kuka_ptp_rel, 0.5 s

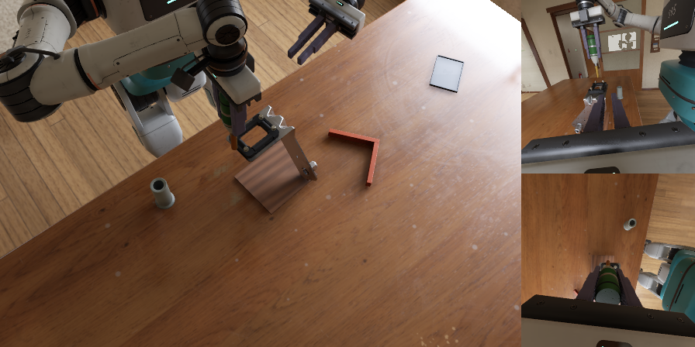R joints 112 24 -85 94 -68 102 -19, 421 -73 1084, -1 0 -100, -100 -3 1, 38. L joints -45 59 32 132 -41 54 -79, 305 170 1000, 25 -95 -17, -96 -26 4, 17. Torso joints 337. Base. Camera 868 -302 1828, -38 25 -89, 55 83 0

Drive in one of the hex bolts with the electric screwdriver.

R: PTP_REL {A1 0.17, A2 -2.21, A3 -0.68, A4 -2.46, A5 -0.23, A6 -0.47, A7 0.97}
R: GRIP(27.6)
L: PTP_REL {A1 -0.03, A2 -0.11, A3 -0.04, A4 -0.10, A5 0.01, A6 0.13, A7 -0.17}
